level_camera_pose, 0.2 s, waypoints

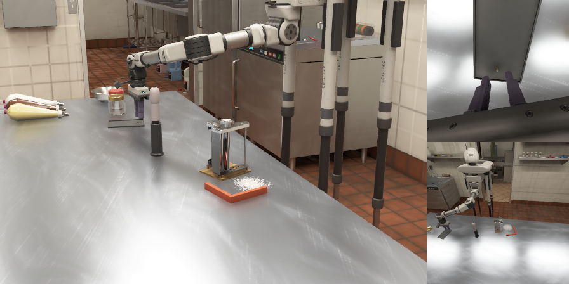R -309 609 2316, 0 100 0, -48 0 88, 27. Base. Camera 648, 0 30 95, 100 1 0
R423652829500600500452500588027 B500500500

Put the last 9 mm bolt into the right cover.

R422654829500600500452500588017
